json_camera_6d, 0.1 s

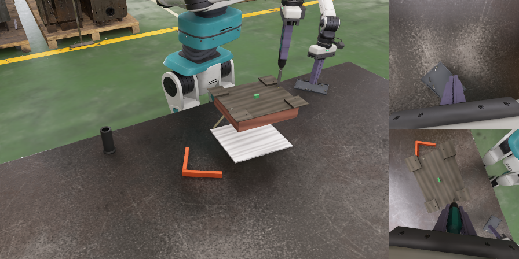R 304 -262 1171, 0 81 59, 10 -59 80, 27. L 541 -221 1555, -9 85 52, -83 22 -51, 2. Base. Camera 802, 0 -81 -59
{"right": {"position": [0.304, -0.262, 1.171], "rotation": [-0.995, -0.057, 0.083, 0.101, -0.586, 0.804], "gripper": 0.027}, "left": {"position": [0.541, -0.221, 1.555], "rotation": [0.550, 0.478, -0.685, -0.830, 0.223, -0.510], "gripper": 0.002}, "base": [0.000, 0.000, 0.000]}

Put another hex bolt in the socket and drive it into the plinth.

{"right": {"position": [0.304, -0.259, 1.173], "rotation": [-0.997, -0.049, 0.067, 0.083, -0.593, 0.801], "gripper": 0.000}, "left": {"position": [0.517, -0.223, 1.535], "rotation": [0.424, 0.473, -0.772, -0.884, 0.032, -0.466], "gripper": 0.000}, "base": [0.000, 0.000, 0.000]}
